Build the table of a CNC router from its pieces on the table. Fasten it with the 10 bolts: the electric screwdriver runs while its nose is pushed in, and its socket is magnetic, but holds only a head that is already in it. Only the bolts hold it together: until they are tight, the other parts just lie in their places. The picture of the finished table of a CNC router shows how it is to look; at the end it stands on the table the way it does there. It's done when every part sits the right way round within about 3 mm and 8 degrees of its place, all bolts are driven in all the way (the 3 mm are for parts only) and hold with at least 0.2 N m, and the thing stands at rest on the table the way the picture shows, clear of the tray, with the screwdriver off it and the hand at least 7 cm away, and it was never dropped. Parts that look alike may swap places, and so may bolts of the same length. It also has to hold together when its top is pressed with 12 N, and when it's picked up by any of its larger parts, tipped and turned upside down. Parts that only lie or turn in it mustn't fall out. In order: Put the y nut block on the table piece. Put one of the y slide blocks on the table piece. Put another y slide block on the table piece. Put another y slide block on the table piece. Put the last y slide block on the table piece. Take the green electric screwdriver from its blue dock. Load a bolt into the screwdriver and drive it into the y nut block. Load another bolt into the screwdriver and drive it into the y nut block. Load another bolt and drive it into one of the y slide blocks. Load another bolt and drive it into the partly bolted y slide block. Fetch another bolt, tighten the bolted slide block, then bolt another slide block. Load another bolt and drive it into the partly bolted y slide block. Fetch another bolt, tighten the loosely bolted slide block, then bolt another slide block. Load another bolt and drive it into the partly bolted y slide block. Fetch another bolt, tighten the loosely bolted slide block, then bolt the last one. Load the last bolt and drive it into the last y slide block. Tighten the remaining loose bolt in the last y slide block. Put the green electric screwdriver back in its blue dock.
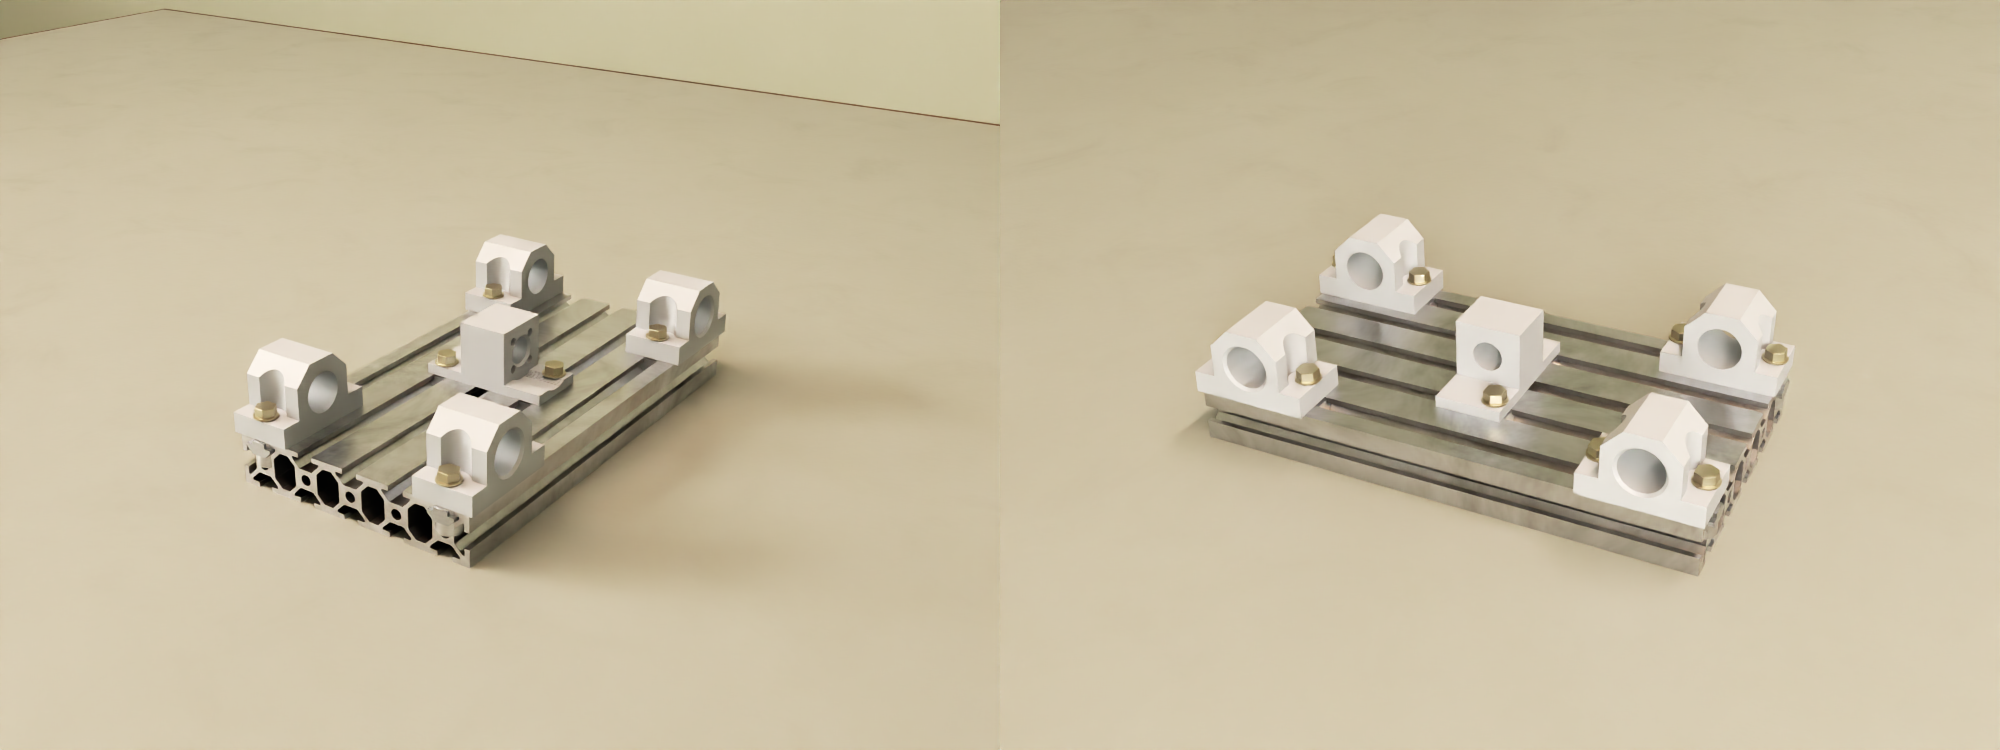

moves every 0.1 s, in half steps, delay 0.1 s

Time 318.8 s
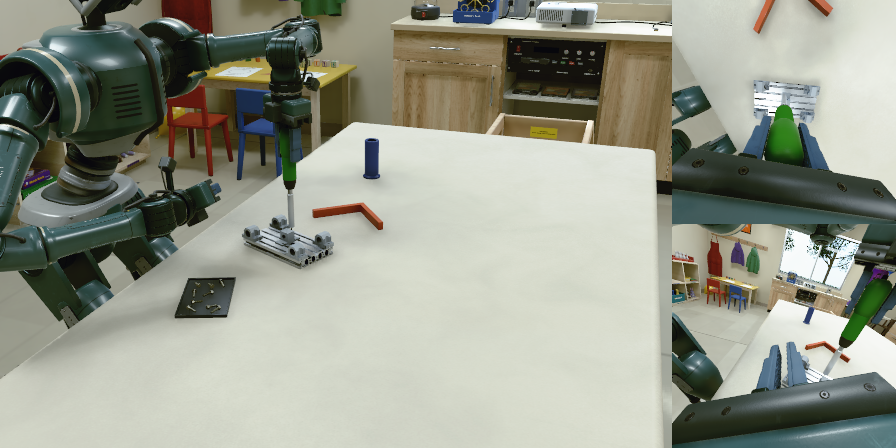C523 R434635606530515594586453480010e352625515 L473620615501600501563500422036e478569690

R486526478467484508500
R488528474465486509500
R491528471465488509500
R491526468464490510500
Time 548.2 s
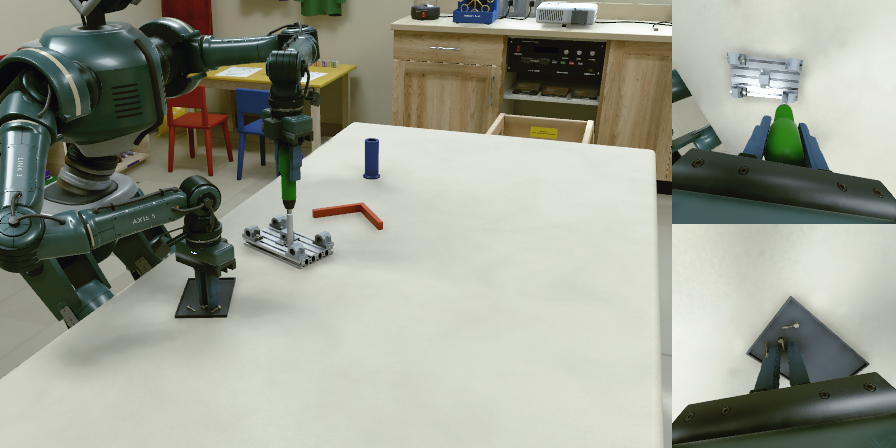C523 R439671548500600501420499561013e372618511 L474623594499600501563501422036e477570669

R500500500499500498487
hold
R500500500500500500500
hold
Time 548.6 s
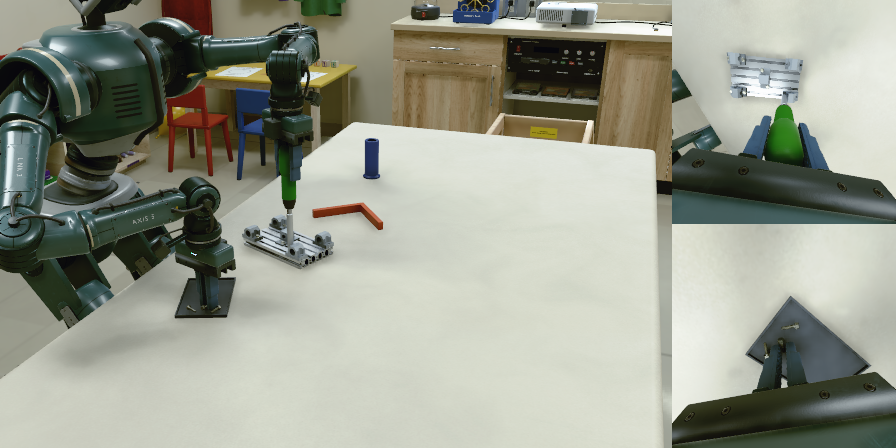C523 R439671548501600501420500560004e372618511 L474623594499600501563501422036e477570669

hold
hold
hold
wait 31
R500486500 L500502500
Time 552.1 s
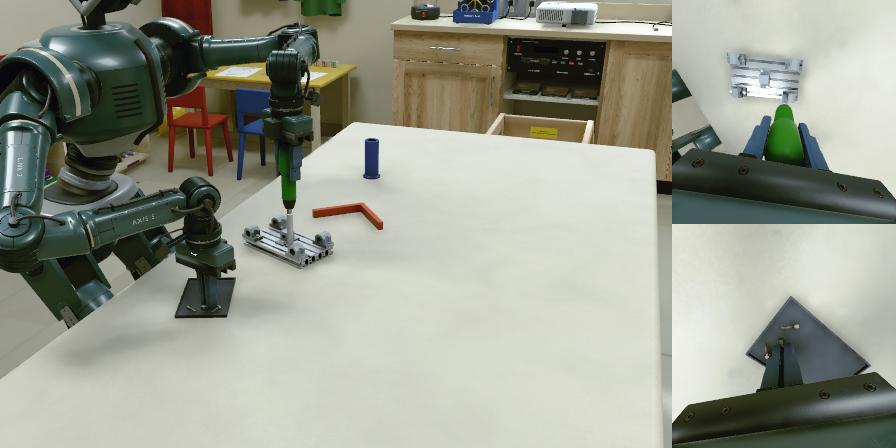C523 R439671548501600501420500560003e372618511 L474623594499600501563501422036e477570669

R500464500 L500504500
R503446503497496500500 L500506500
R505438509493488498500 L500508500
R509452516489478494500 L500508500
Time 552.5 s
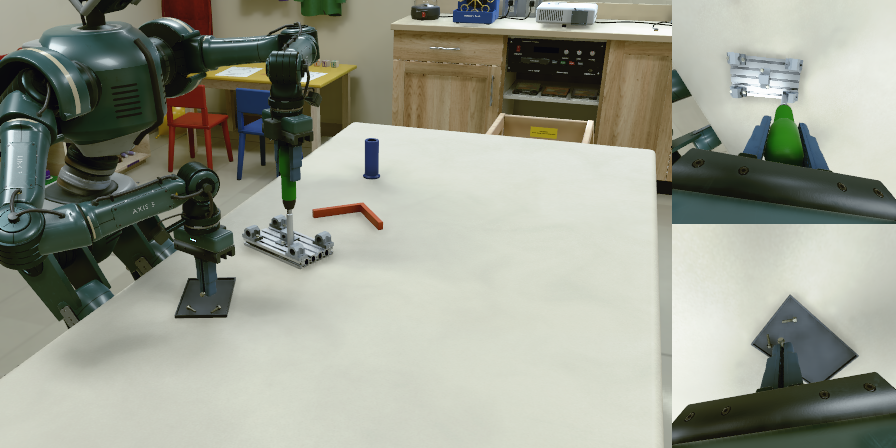C523 R440662548501600499419501559003e373617510 L474623594499600501563501422036e477570669

R510478523484472490500 L499508498
R511496525482468489500
R512500526482468489500
R514500525484468490500 L500508500
